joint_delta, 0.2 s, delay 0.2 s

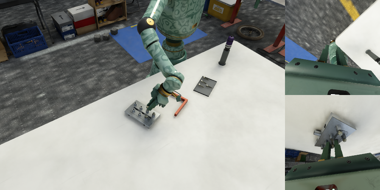R joints 65 73 -89 63 96 -94 -19, 333 -688 69, -36 -40 -85, 73 -68 1, 13. L joints 58 69 -39 119 137 -139 113, 400 361 267, 0 0 -100, 30 -95 -1, 24. Torso joints 334. Base. Camera 758 -1227 911, -45 51 -74, 75 66 0

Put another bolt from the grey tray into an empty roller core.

R488489499485495518494487
